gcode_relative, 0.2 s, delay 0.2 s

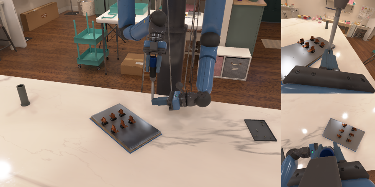R 391 -18 267, 52 2 -85, 0 -100 -2, 35. L 380 -7 95, 1 -98 -21, -100 -1 0, 3. Camera 1369 166 747, -83 -20 -52, -24 97 0

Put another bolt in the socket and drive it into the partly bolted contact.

T1 G91 G1 X0.5 Y-0.8 Z2.5 A0.0 B0.0 C0.0 S0.4
T2 G91 G1 X0.6 Y-0.3 Z0.7 A-2.4 B-0.2 C0.0 S5.5
